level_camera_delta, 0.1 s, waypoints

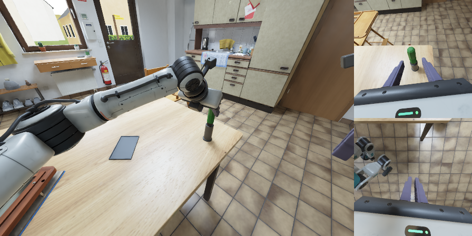R 400 235 210, -1 100 0, 81 1 59, 10. L 129 258 447, 41 70 58, 81 0 -58, 60. Base. Camera 448, 0 55 84, 100 0 0

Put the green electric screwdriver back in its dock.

R501500499500502500500 L490466486501499500500 B500500500
